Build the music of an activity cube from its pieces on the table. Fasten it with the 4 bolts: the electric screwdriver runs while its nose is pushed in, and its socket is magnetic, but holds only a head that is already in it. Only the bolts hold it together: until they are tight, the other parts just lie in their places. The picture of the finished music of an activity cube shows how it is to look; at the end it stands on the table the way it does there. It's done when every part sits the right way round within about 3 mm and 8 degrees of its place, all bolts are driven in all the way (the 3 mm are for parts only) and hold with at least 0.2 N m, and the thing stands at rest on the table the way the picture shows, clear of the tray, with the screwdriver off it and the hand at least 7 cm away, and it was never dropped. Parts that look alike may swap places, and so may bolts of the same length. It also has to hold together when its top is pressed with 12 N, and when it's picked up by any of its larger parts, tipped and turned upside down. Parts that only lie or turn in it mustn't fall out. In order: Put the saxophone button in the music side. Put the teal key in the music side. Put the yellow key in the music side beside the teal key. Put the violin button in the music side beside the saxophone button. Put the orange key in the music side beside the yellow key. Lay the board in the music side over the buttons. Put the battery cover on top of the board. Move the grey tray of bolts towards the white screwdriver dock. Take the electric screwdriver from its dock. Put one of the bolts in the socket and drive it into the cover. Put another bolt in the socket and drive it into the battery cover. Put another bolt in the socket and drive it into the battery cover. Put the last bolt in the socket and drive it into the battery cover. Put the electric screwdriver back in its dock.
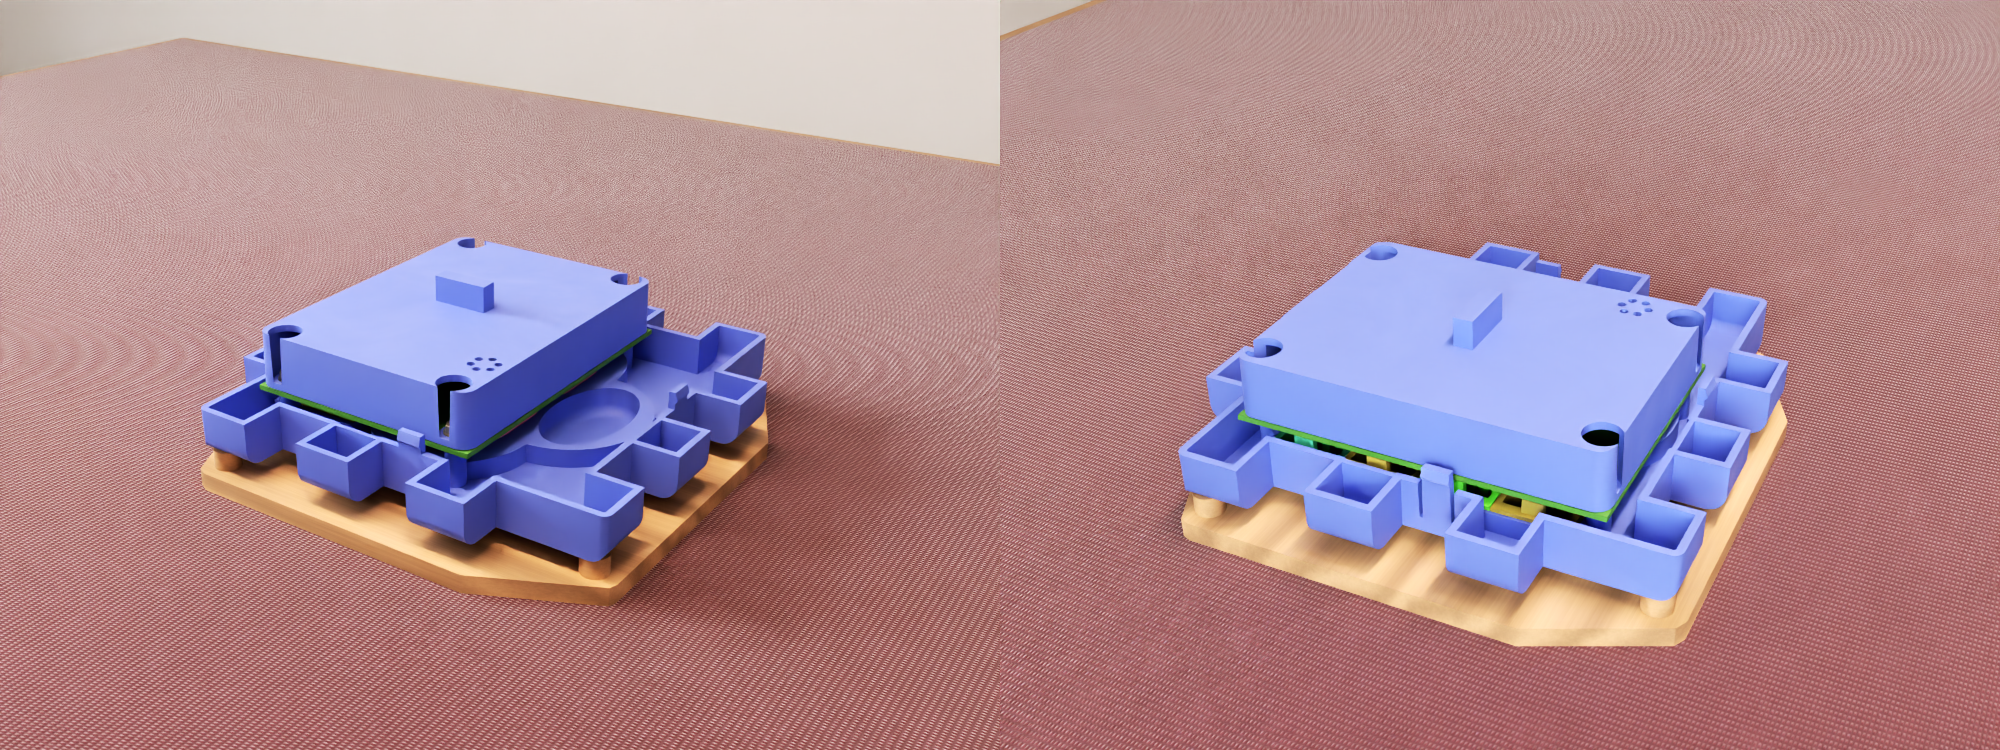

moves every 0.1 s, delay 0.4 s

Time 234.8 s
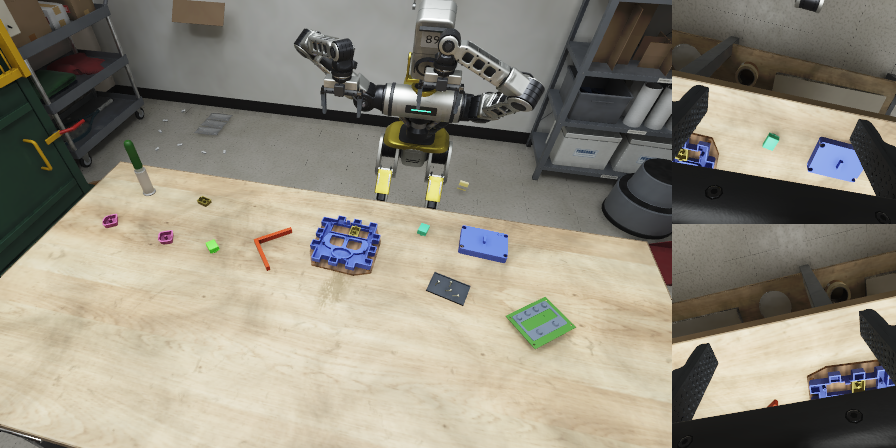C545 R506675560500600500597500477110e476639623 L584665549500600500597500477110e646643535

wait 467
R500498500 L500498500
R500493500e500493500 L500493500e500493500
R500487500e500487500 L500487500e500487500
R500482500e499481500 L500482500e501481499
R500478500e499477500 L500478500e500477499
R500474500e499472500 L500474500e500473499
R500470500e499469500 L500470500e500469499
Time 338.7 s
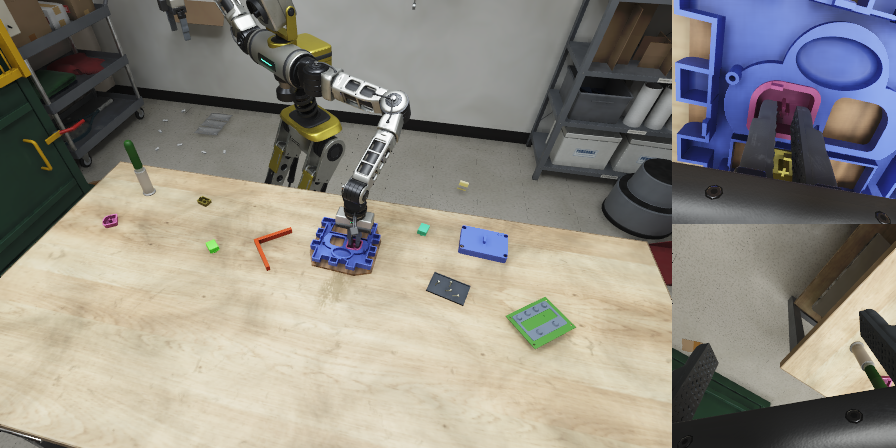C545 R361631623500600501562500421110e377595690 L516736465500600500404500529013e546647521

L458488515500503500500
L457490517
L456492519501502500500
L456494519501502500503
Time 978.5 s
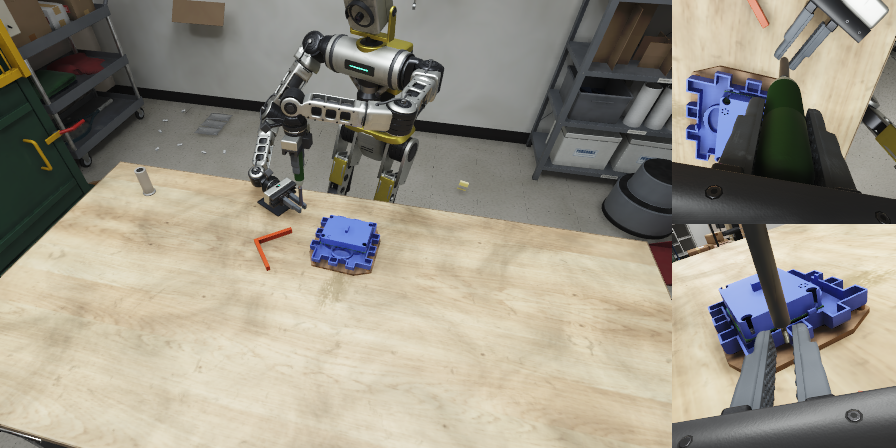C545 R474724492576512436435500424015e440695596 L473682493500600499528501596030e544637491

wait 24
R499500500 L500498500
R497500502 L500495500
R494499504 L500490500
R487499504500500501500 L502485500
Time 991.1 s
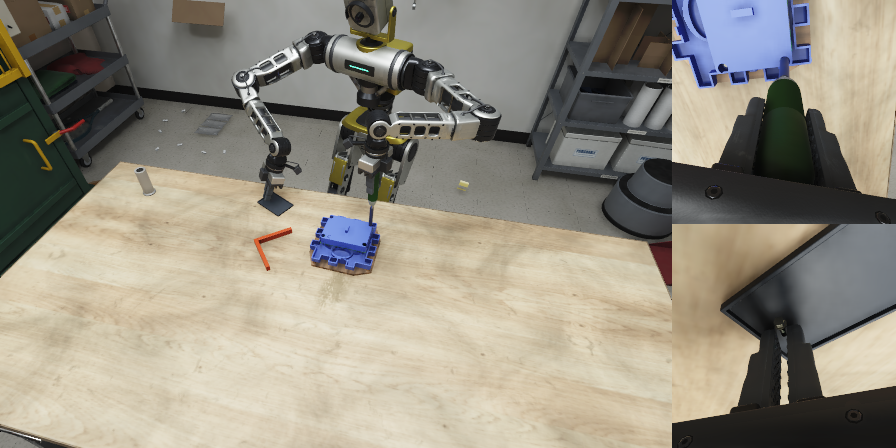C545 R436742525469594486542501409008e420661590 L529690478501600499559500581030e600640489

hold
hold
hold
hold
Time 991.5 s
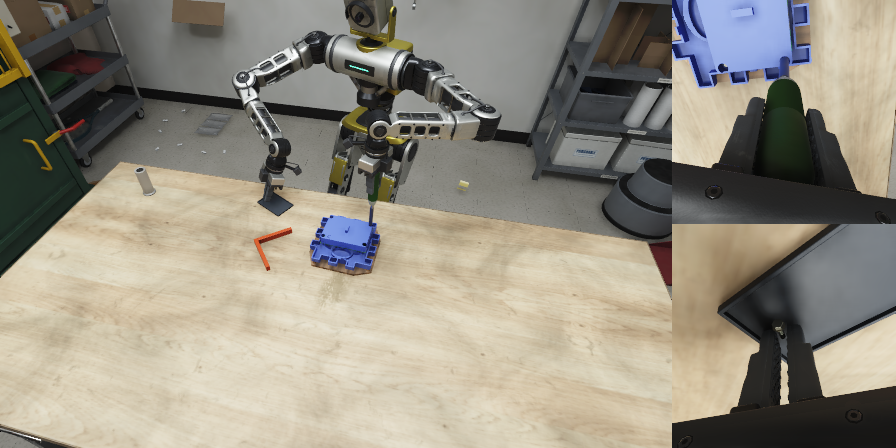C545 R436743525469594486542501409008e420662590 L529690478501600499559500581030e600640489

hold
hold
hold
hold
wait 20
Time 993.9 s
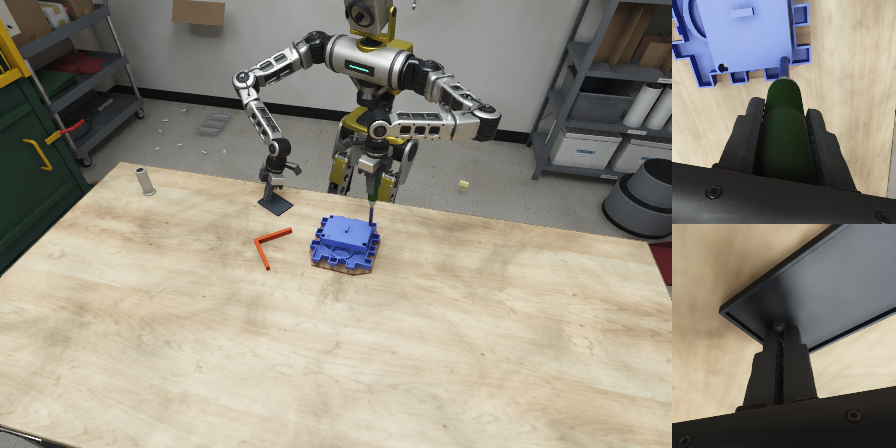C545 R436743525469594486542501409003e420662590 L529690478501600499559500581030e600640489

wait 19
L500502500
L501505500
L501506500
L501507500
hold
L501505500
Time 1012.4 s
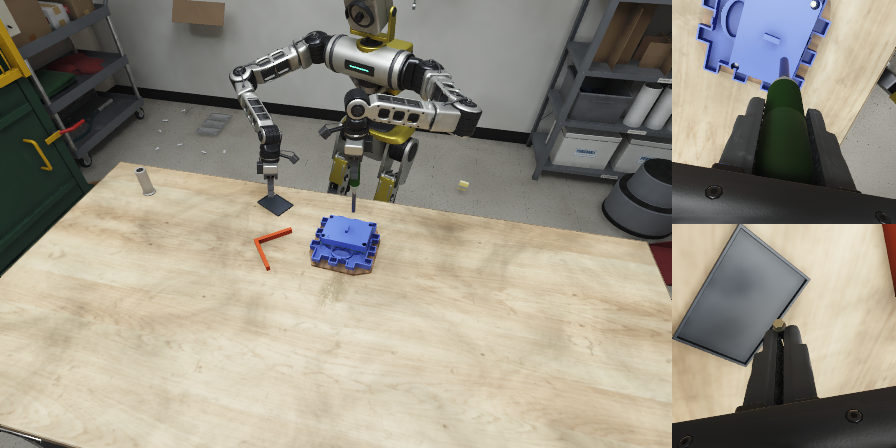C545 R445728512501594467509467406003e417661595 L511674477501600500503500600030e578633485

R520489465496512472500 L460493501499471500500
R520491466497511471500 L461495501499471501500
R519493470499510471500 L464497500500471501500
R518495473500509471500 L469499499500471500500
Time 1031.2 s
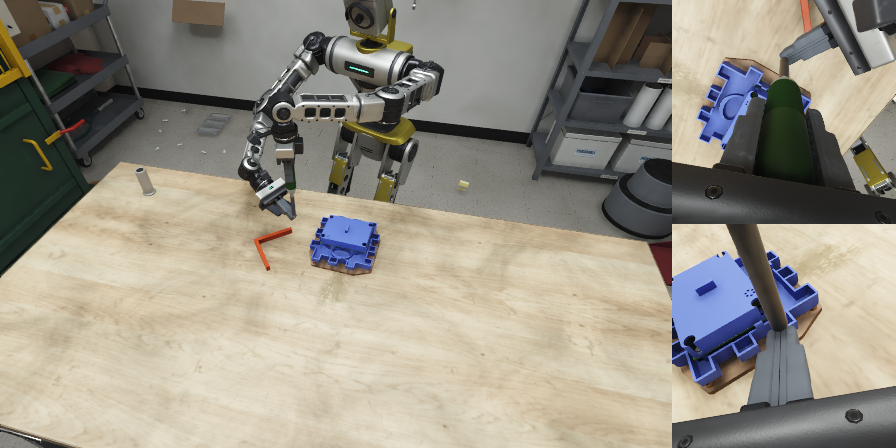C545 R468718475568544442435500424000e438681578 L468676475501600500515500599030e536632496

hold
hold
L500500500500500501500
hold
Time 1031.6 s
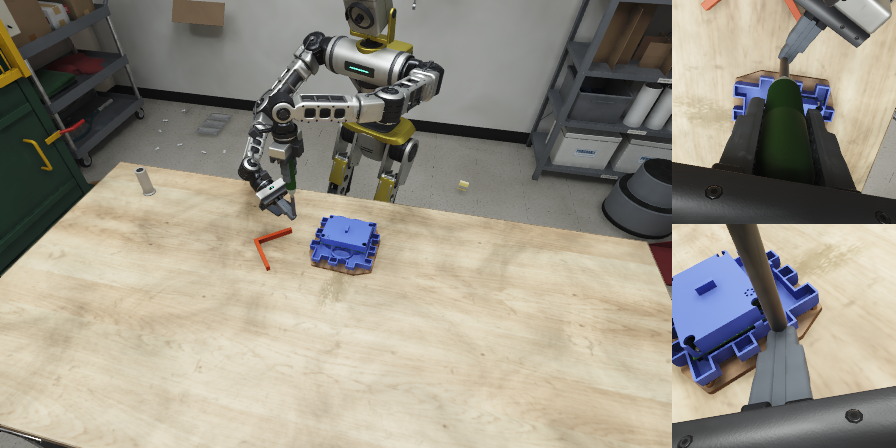C545 R468718475568544441435500424000e438681578 L468676475501600500536500593030e536632496

hold
hold
hold
hold
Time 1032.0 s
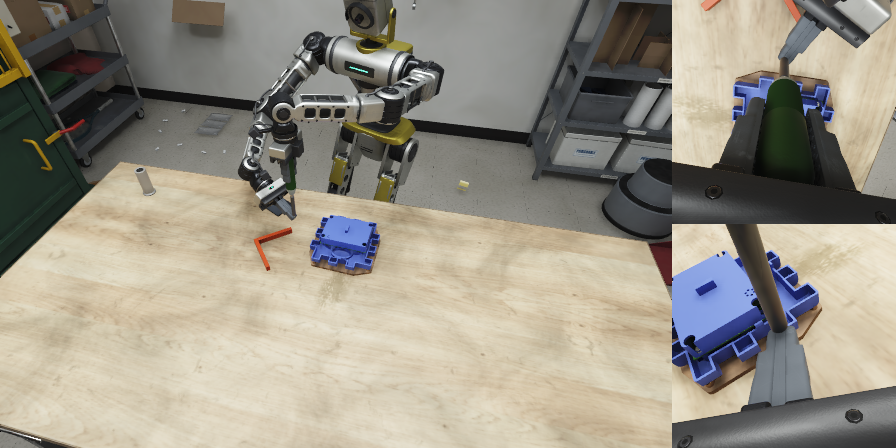C545 R468718475568544442435500424000e438681578 L468677475501600500536500593030e536632496

hold
hold
L500499500
hold
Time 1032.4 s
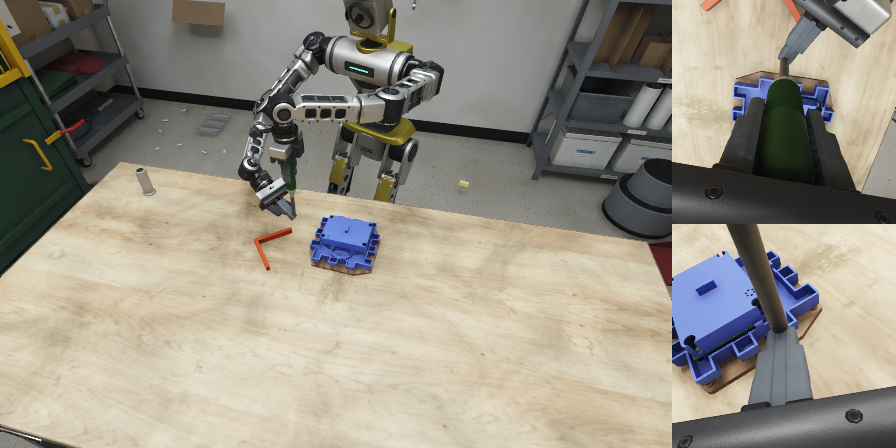C545 R468718475568544442435500424000e438681578 L468677475501600500535500594030e536632496

hold
R501500500500500500512
R500500501
hold
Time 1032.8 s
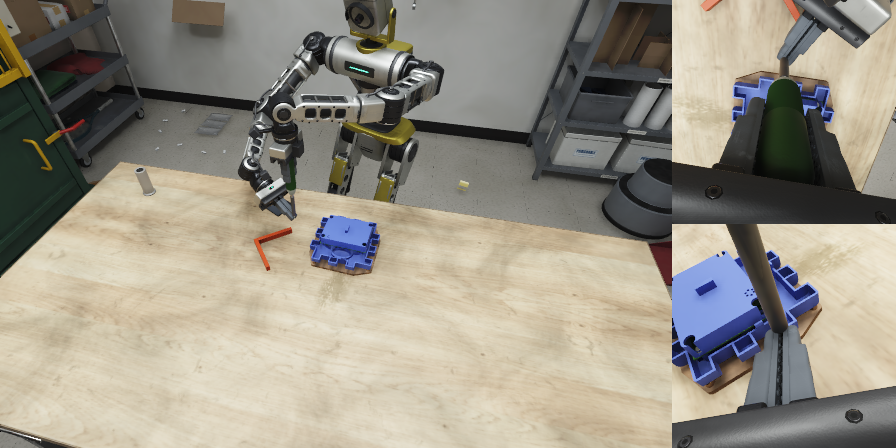C545 R468718475568544441435500424002e438681578 L468677475501600500535500594030e536632496

R498501501
hold
hold
hold
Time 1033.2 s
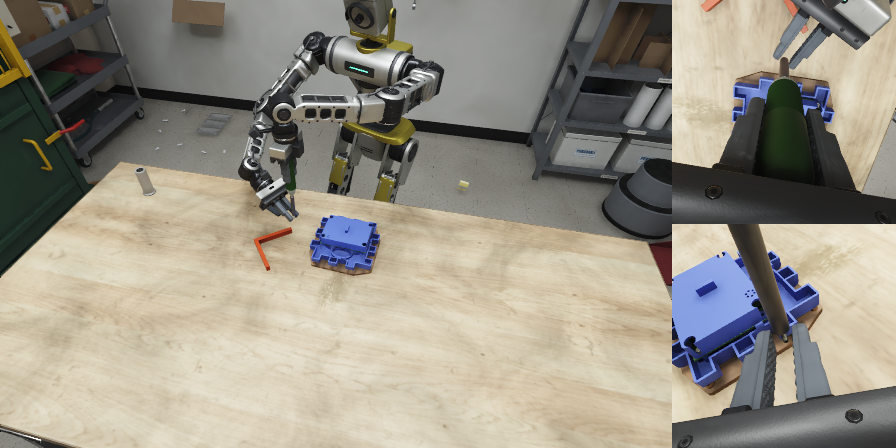C545 R468718475568544441435500424015e438681578 L468677475501600500536500593030e536632496

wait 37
R499499502 L500495500
R497497503 L500490499
R493493507 L503485498
R490489511 L508484496
R488487514 L518490493
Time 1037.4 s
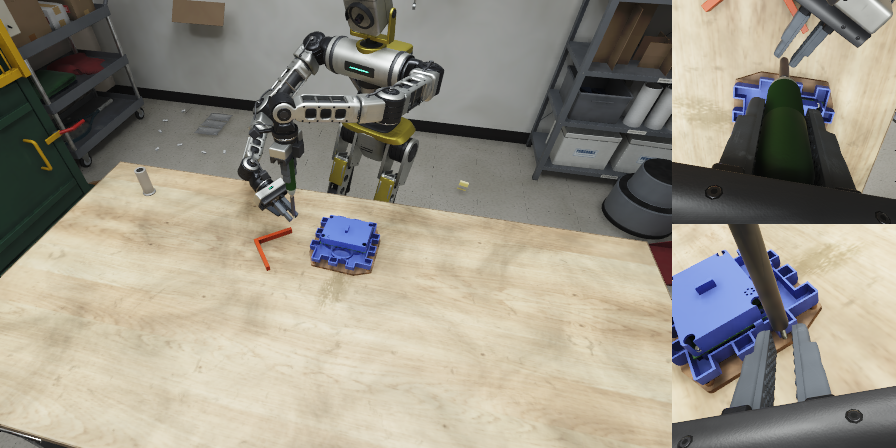C545 R468718475568544441435500424015e438681578 L468677475500600500535500594030e536632496

R488486515 L526499491
R488488516 L533511488
R490490516 L535520488500500499500
R492493514 L531524488
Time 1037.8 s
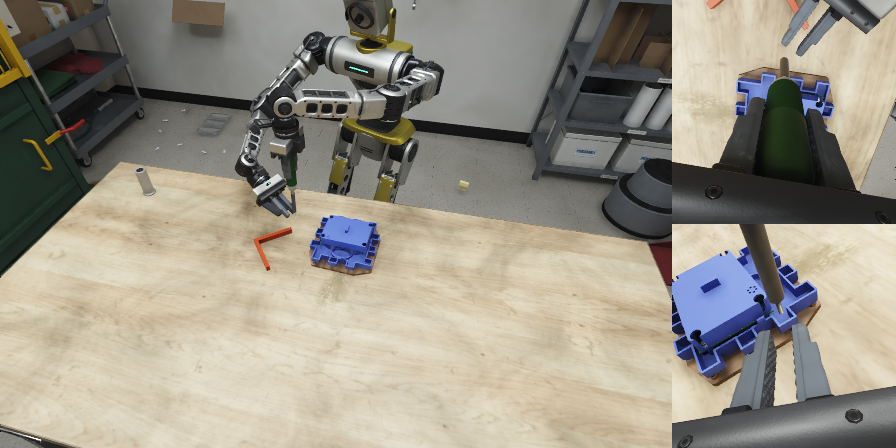C545 R464714479568544441435500424015e433680583 L470671473500600500536500593030e539629495

R494496510 L525524490
R497498505 L517520493
L510514497
L504506500
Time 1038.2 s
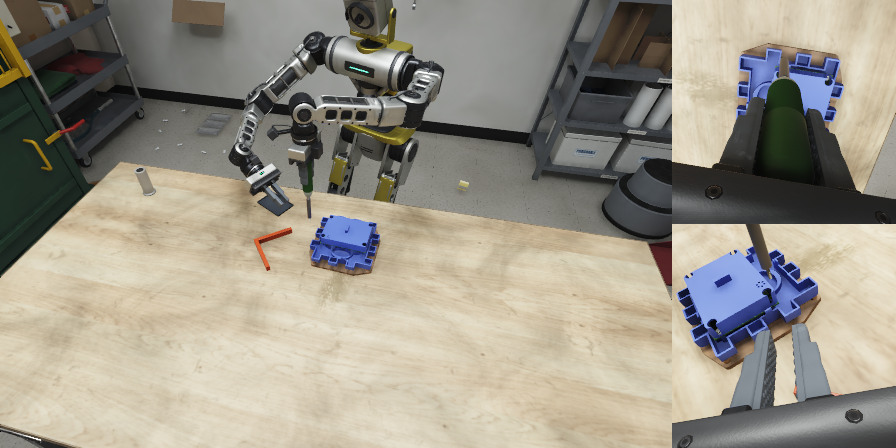C545 R459709486568544441434500425015e428679590 L485677468501600499535500593030e554633488

L501501500
hold
hold
hold
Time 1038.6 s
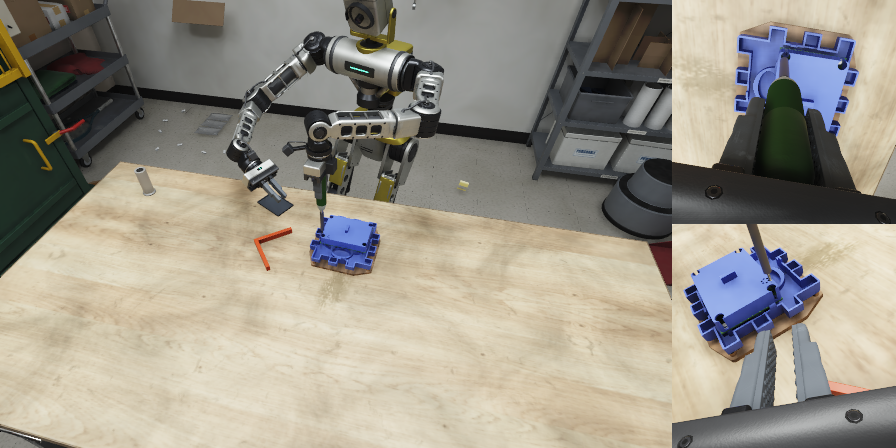C545 R458709488568544441435500424015e427679592 L491685466501600500535500593030e560637486

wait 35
L500500500
L500502500
L499505500
L499508500
L499509501
L499508502
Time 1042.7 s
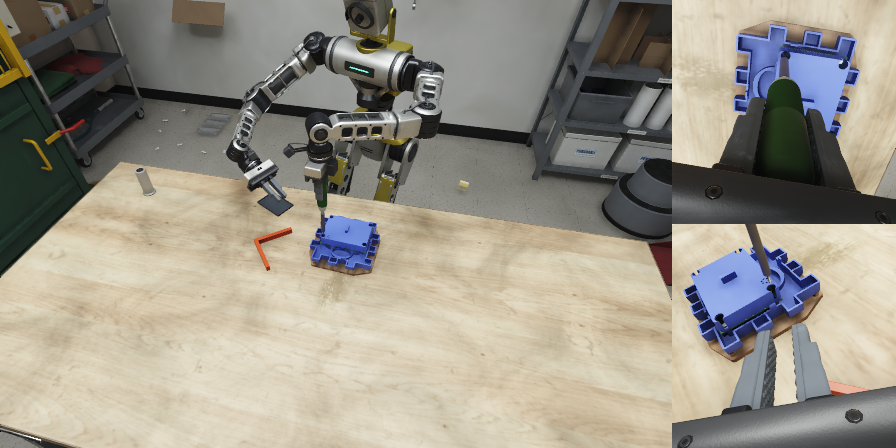C545 R458709487568544441435500424015e427679592 L491685466501600500535500593030e559637486

L500505501
L500502501
hold
L500499500
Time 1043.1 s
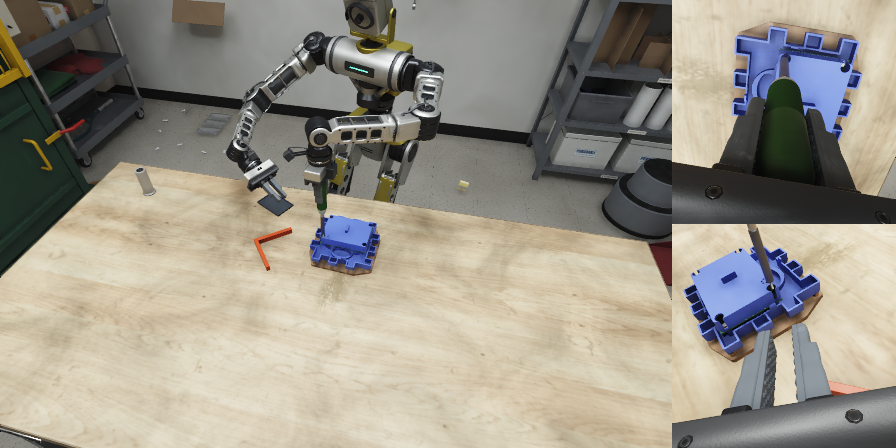C545 R458709487568544441435500424015e427679592 L491689466501600500536500593030e559639486

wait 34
L500501500
L501504500
L501506500
L501506500
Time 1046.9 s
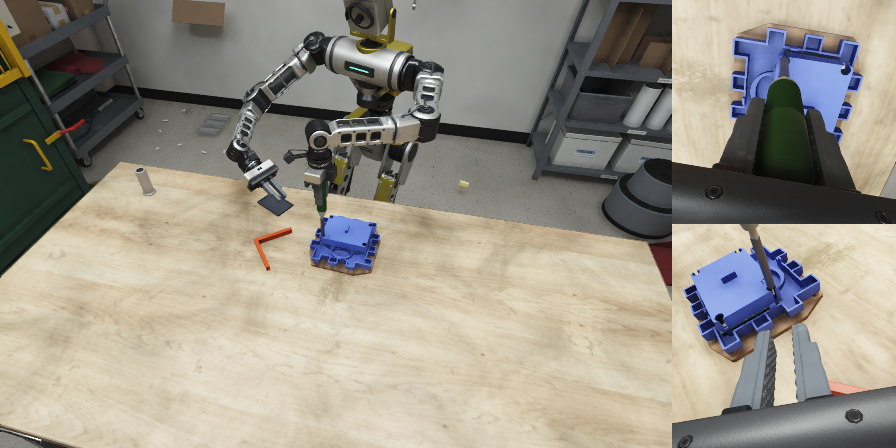C545 R458709487568544441435500424015e427679592 L490690466501600500535500593030e559639486

L500506501
L500508501
L500507500
L500502499
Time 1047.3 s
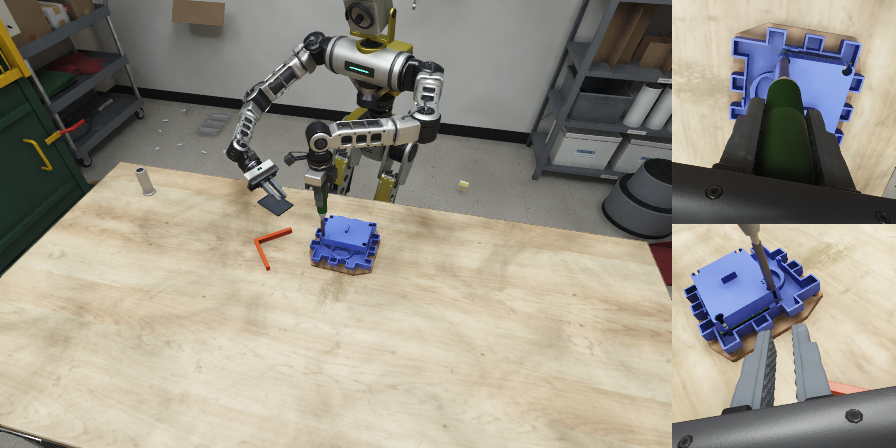C545 R458708488568544441435500424015e427679592 L491692466501600500535500594030e560640486

L500501500
L500504501
L500507500
L500508500
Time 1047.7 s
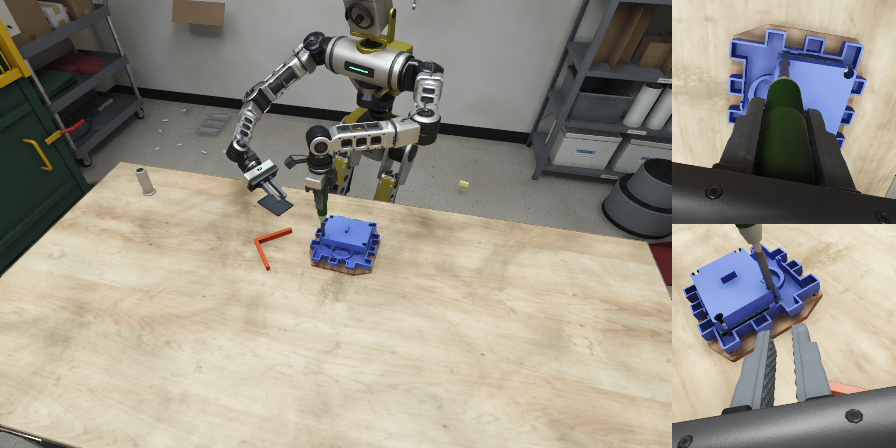C545 R458709487568544441435500424015e427679592 L491695466501600500535500594030e560641486

hold
L500506500
hold
L501507500
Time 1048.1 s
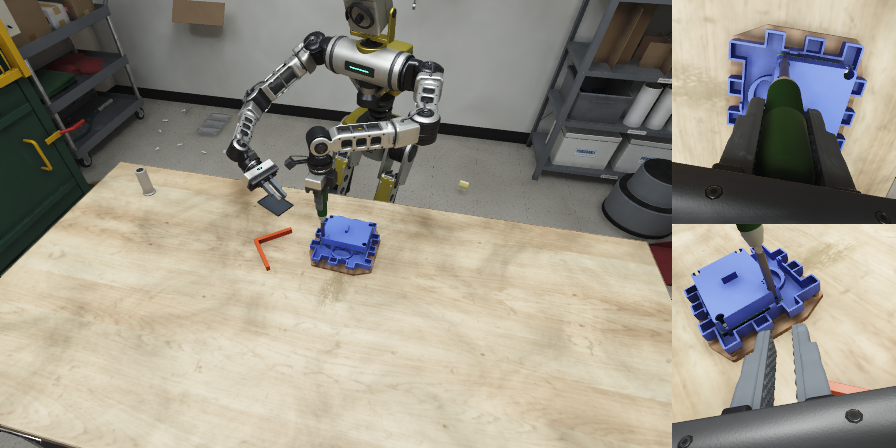C545 R458708488568544441435500424015e427679592 L491696466501600500535500594030e560642486

hold
hold
hold
L500506500
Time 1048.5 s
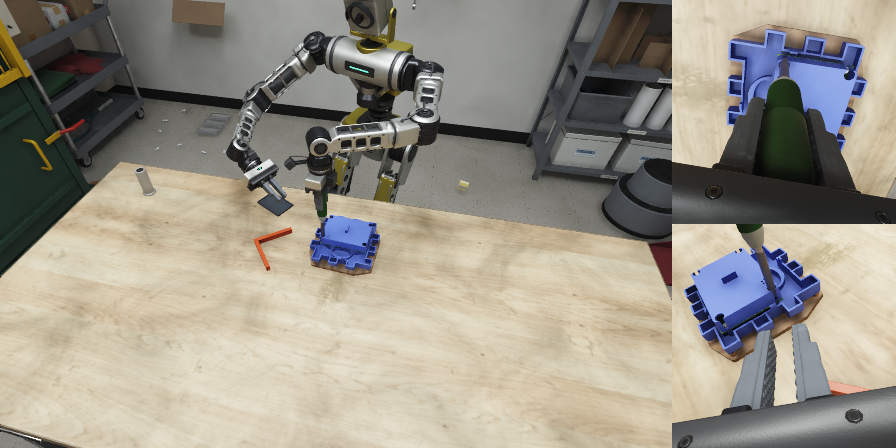C545 R458708488568544441435500424015e427679592 L491696466501600500535500593030e559642486

L500507500
hold
hold
L500507499
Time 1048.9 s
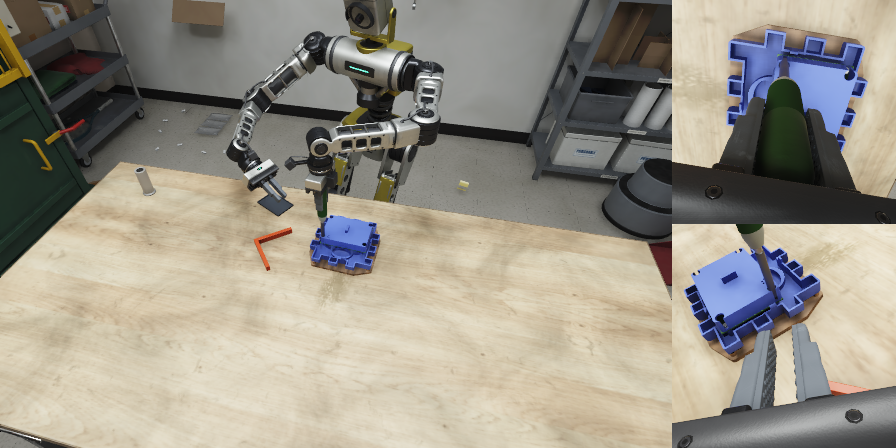C545 R458708488568544441435500424015e427679592 L491696466501600500535500594030e560642486

hold
L501508500
hold
hold
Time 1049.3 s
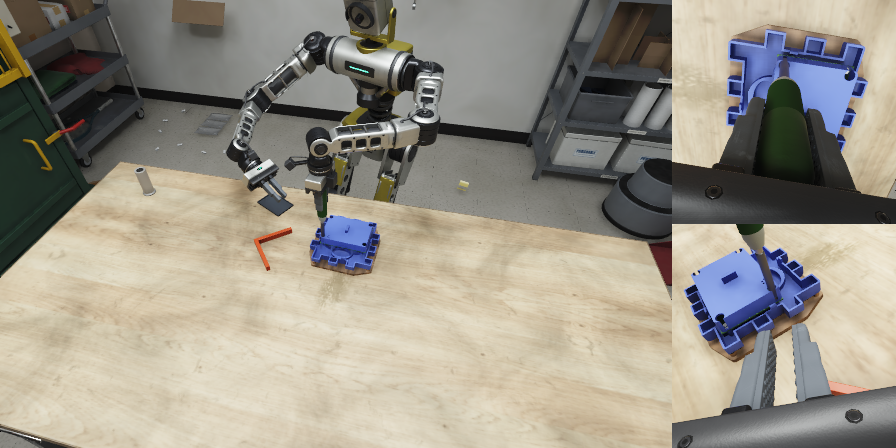C545 R458708488568544441435500424015e427679592 L491696466501600500535500594030e560642486

L500507499
hold
L500507500
hold
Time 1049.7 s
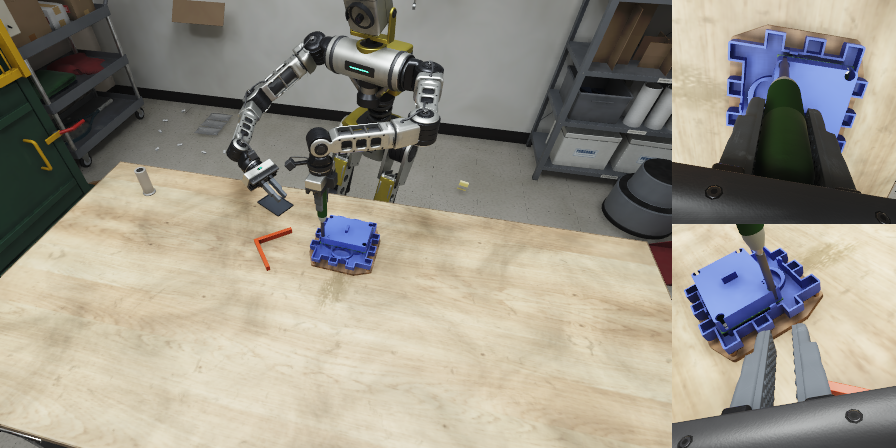C545 R458708488568544441435500424015e427679592 L491696466501600500535500594030e560642486

L501508500
hold
hold
hold
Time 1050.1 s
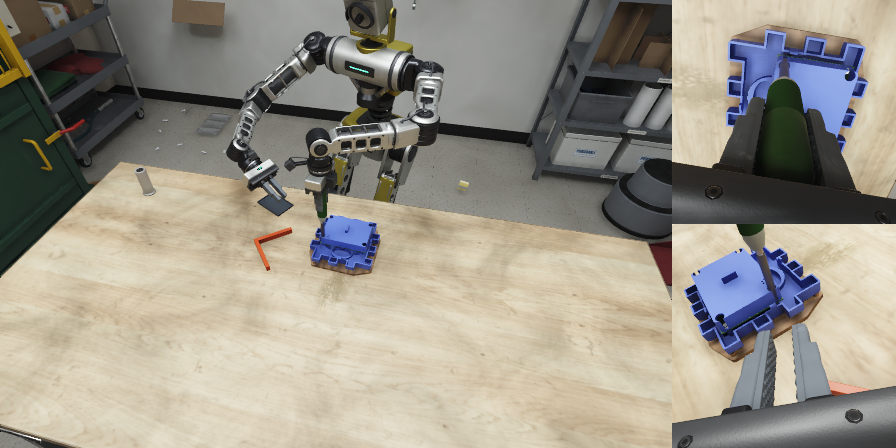C545 R458708488568544441435500424015e427679592 L491697466501600500535500594030e559642486

hold
hold
hold
L500508500
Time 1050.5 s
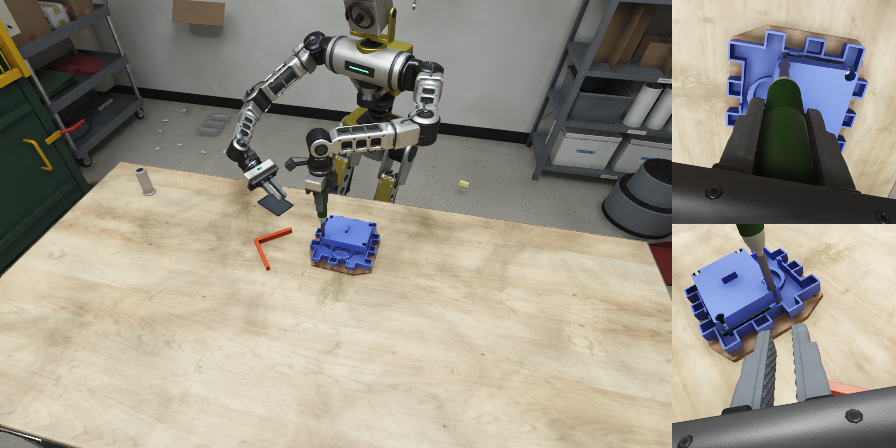C545 R458708488568544441435500424015e427679592 L491697466501600500535500594030e560642486

hold
hold
hold
hold
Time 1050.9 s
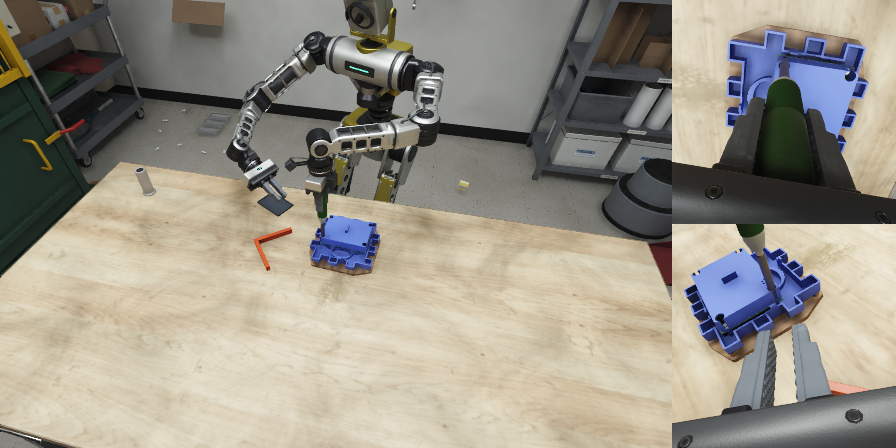C545 R458708488568544441435500424015e427679592 L491697466501600500535500594030e560643486

hold
hold
hold
hold
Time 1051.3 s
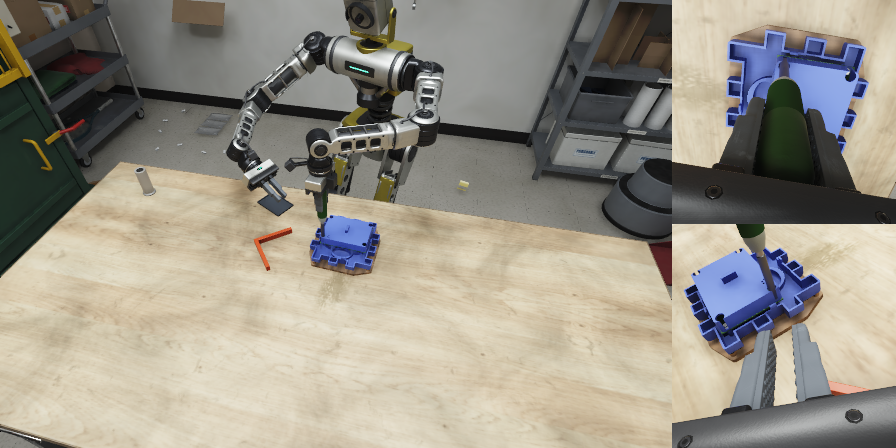C545 R458708488568544441435500424015e427679592 L491697466501600500535500594030e560643486

L501507499
hold
L500507500
hold
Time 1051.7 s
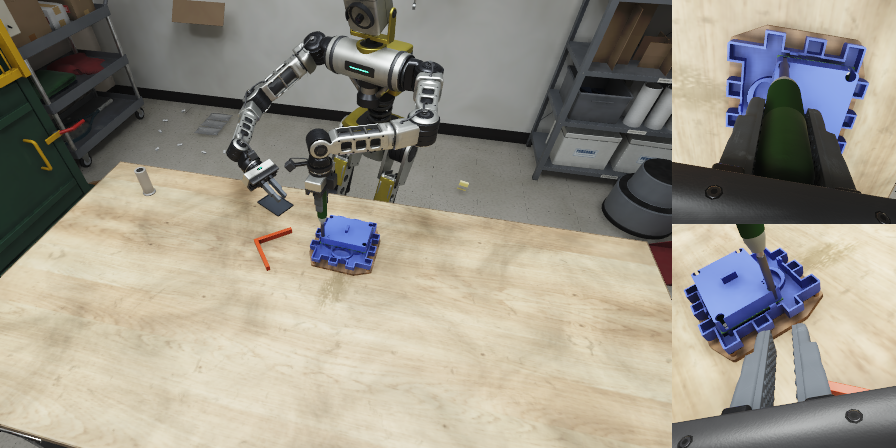C545 R458708488568544441435500424015e427679592 L491697466501600500535500594030e560643486

hold
hold
hold
hold
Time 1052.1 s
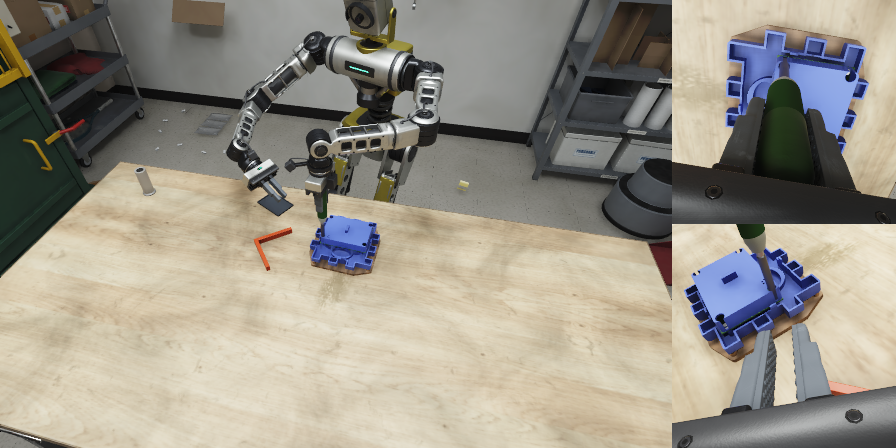C545 R458708488568544441435500424015e427679592 L491697466501600500535500594030e560643486

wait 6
Le501519501
L501506499500499500500
L501504499500496500500
L501498499500495500500
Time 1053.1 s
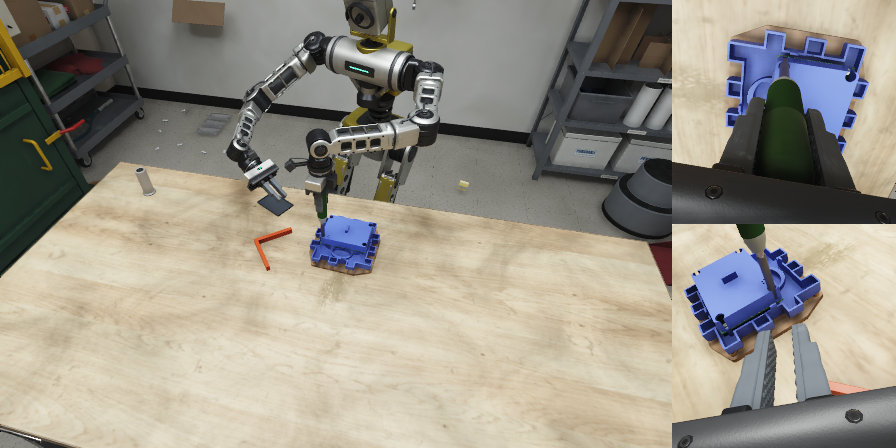C545 R458708488568544441435500424015e427679592 L491697466501600500535500594030e560643486

L500489500
L500487500
hold
hold
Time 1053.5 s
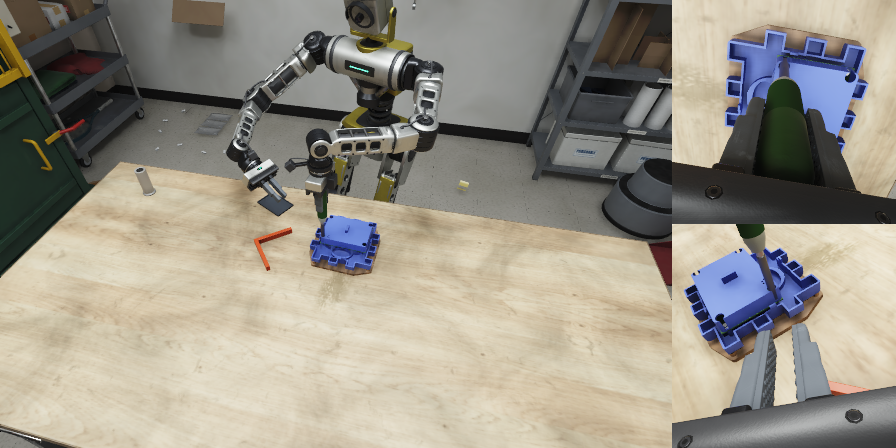C545 R458708488568544441435500424015e427679592 L491697466501600500533500594030e560647486

hold
hold
hold
hold
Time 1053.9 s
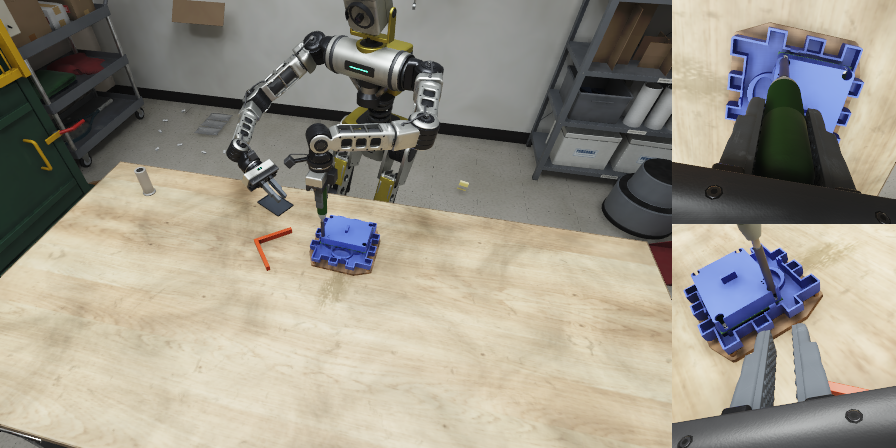C545 R458708488568544441435500424015e427679591 L491693466501600500531500595030e559645486

L500499500
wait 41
R500500501 L500498500
R499500503 L500495500
R496500507 L500489500
R492499512 L500482501
R490499515 L500477501
R491499514 L500476500
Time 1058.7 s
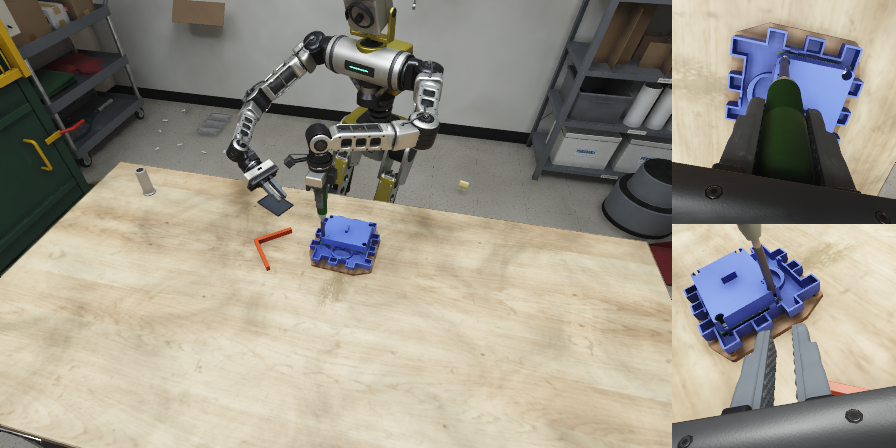C545 R458709488568544442435500424015e427679592 L491693466501600500531500595030e559645486

R494500509 L500479500
R497500504 L501485501
L501491500
L500496500
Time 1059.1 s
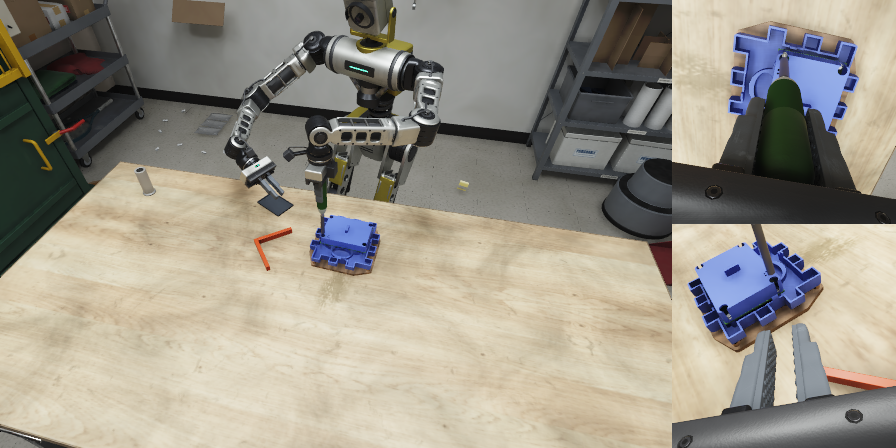C545 R455708492568544441435500424015e425679596 L491687466501600500531500595030e559642486

hold
L500499500
hold
hold
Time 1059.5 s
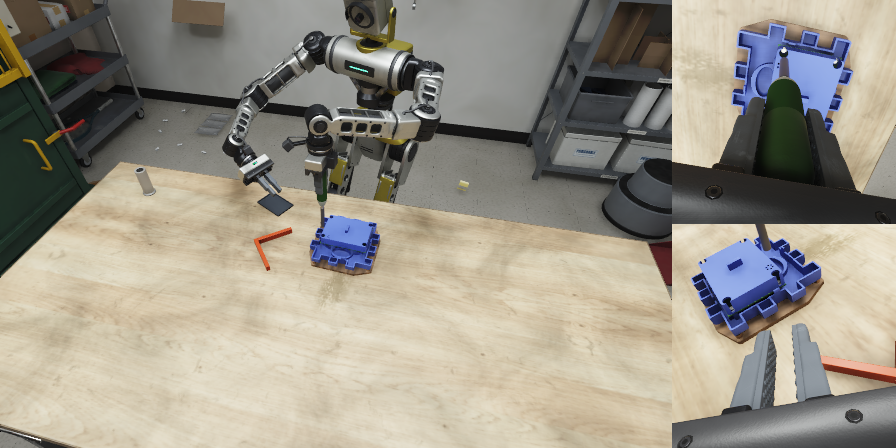C545 R454708495568544441435500424015e424679599 L491680466501600500531500595030e559639486

hold
R499499501 L499499501 B500500496
R497499503500501501500 L495499502500501500500 B500500489
R492500507500502501500 L489499504500502500500 B500500480
R488501510500503500500 L485499506500503500500 B500500471
R486500512500504499500 L483499508500504500500 B500500463
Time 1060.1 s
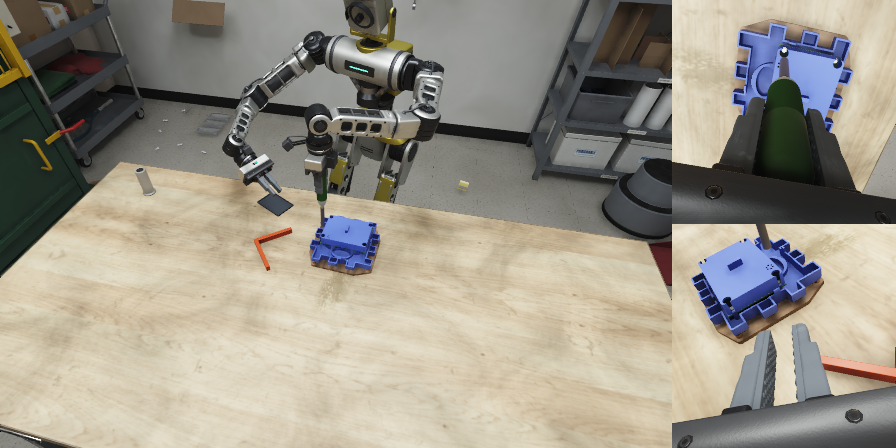C545 R454708495568544441435500424015e424679598 L491680466501600500531500595030e558638486

R488500513500504499500 L483499509499504500500 B500500456
R489500513500503500500 L484499509499504500500 B500500448
R490499512500503500500 L486499508500503500500 B500500442
R491500512500503500500 L487499509500503500500 B500500436
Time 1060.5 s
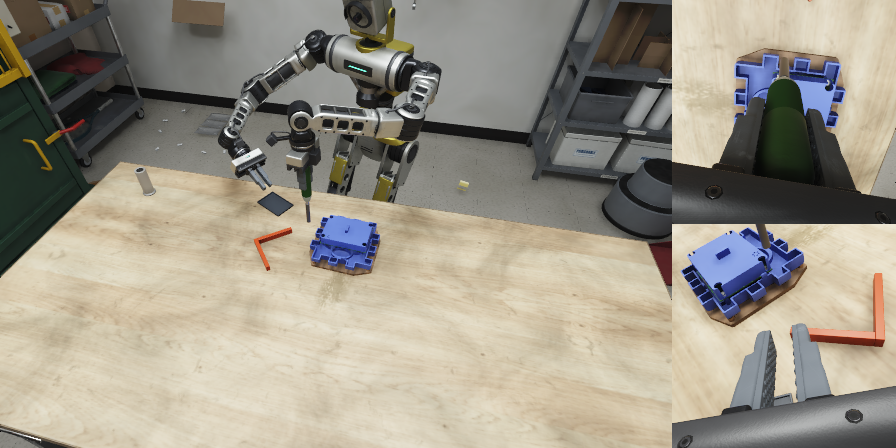C545 R440708506559545433425500434015e423679614 L474680474501600500543499590030e543638487

R493500511500503500500 L489498509500503500500 B500500431
R494500510500502500500 L490498509500503500500 B500500426
R495500509500502500500 L492499508 B500500423
R497500508500502500500 L494499507500502501500 B500500421
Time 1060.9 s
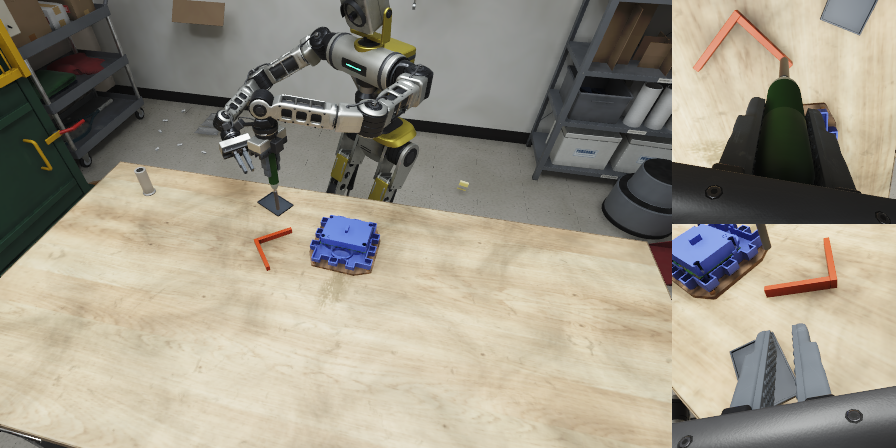C545 R424708527546545423414500449015e425678633 L450680488501600499559500580030e524638490

R498500507 L496499505 B500500420
R499500505500501500500 L498499504 B500500419
L499499503500501500500 B500500418
R500499501 B500500419
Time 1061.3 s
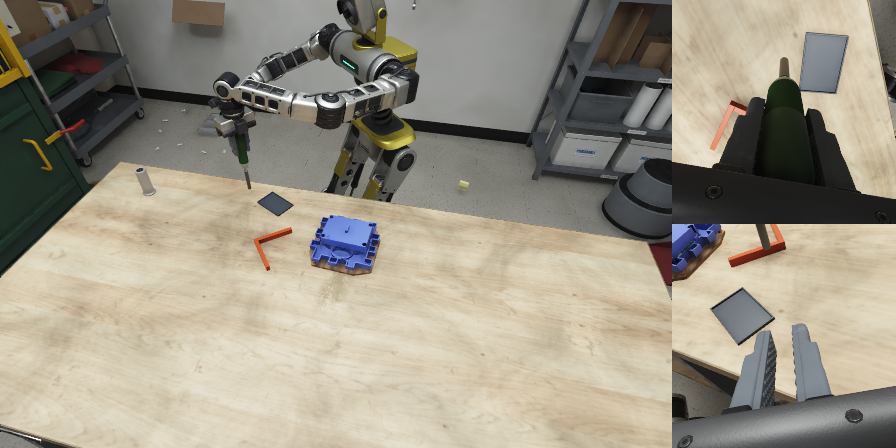C545 R408708559524545414404500474015e435678661 L423680515501600499578499562030e496637500

R501499499 L500499499 B500500422
R501500496500499500500 L501499496500499500500 B500500426
R500500494 L502499494500498500500 B500500430
R499500493500498500500 L503499492 B500500434
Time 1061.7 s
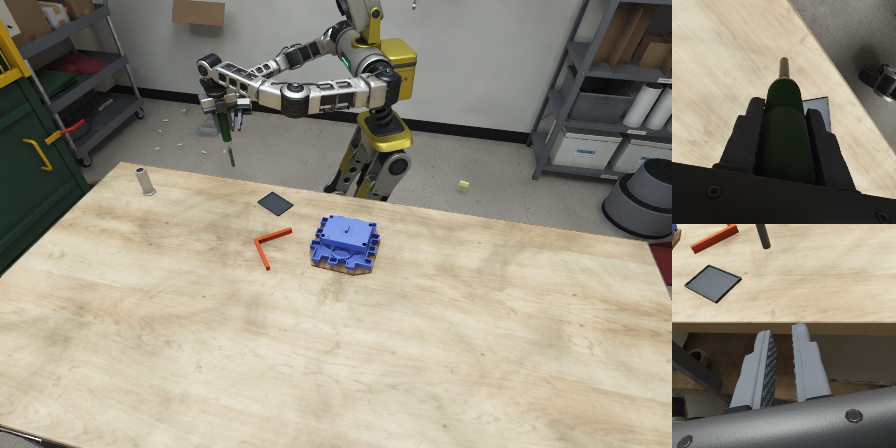C545 R402708594501545411400500500015e454678686 L405680547501600499592500539030e472637514

R499500491 L503499491500498500500 B500500439
R498500489500498500500 L502499490500498500500 B500500446
R497500488500497500500 L501499487500497500500 B500500453
R497500486500497500500 L501499485500497500500 B500500460
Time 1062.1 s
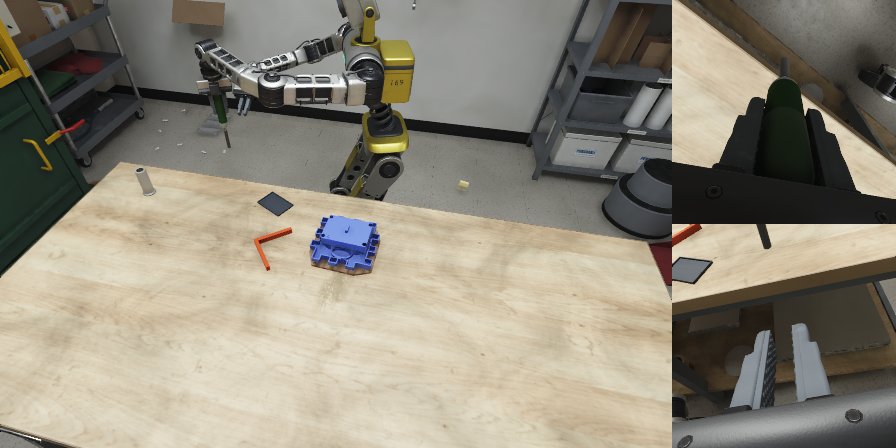C545 R404708625480545413403500522015e480678704 L396680579500600499599500517030e450637534

R497500485500497500500 L501499483500497500500 B500500468
R496499485500497500500 L502499483500497500500 B500500477
R495500484500496500500 L501499482500496500500 B500500485
R495500482500496500500 L501499481500496500500
